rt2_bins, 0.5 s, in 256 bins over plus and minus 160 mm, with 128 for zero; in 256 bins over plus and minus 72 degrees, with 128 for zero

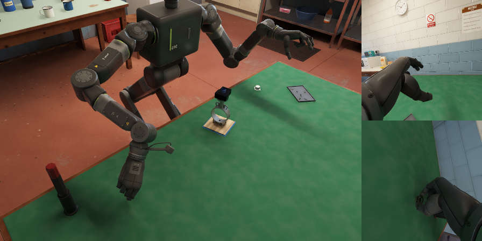R 478 -598 44, -25 -28 -93, 76 -65 -1, 8, tips 15 31 124, 15 65 125, 6 44 67, -10 42 60, -21 40 54. L 529 339 288, 74 -30 -60, -67 -41 -62, 80, tips 15 1 124, 24 -94 125, 6 -94 125, -10 -40 66, -21 -39 60. Base. Camera 1007 -841 835, -57 52 -64, 67 74 0

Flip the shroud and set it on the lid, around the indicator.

0 128 130 136 129 127 128 255 129 128 128 128 128 128 128 128 128 128 128 128 128 128 128 128 122 128 128 128 126 78 128 120 128 128 135 128 128 135 128 128 128 128 128 128 128 128 128 128
